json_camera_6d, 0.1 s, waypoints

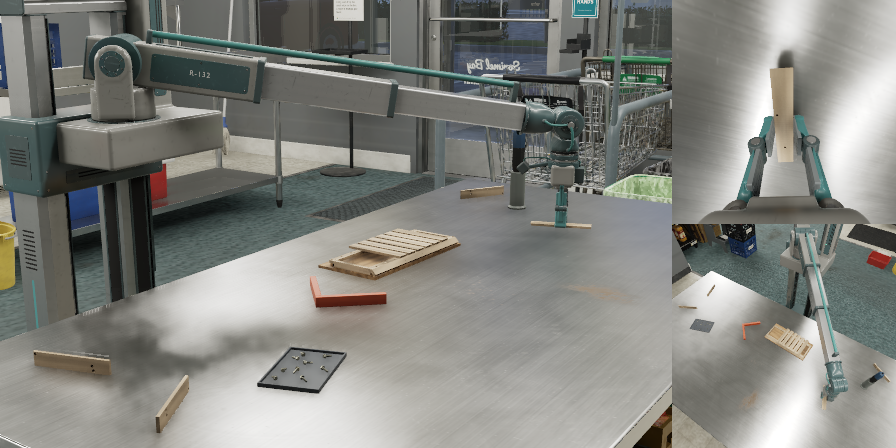R 527 -10 2199, 1 97 24, 29 -24 93, 23. Base. Camera 578, -1 -97 -25
{"arm": {"position": [0.527, -0.010, 2.199], "rotation": [-0.956, -0.060, 0.286, 0.292, -0.236, 0.927], "gripper": 0.023}, "base": [0.000, 0.000, 0.000]}

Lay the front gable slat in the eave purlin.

{"arm": {"position": [0.481, -0.028, 2.186], "rotation": [-0.992, 0.018, -0.121, -0.122, -0.225, 0.967], "gripper": 0.020}, "base": [0.000, 0.001, 0.000]}
